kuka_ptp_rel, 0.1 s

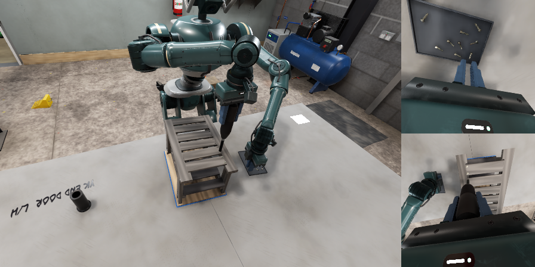R joints 106 22 -86 68 -80 105 -133, 542 -127 366, 0 0 -100, 0 -100 0, 37. L joints 88 5 -127 57 -69 58 126, 551 64 31, 1 1 -100, 98 -20 0, 12. Torso joints 396. Base. Camera 914 -435 735, -63 36 -69, 41 90 10

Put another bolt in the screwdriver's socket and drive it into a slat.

R: PTP_REL {A1 0.27, A2 -0.12, A3 0.11, A4 -0.22, A5 0.10, A6 0.29, A7 -0.04}
R: GRIP(0.5)
L: PTP_REL {A1 0.08, A2 0.07, A3 -0.03, A4 0.20, A5 -0.05, A6 -0.07, A7 0.11}
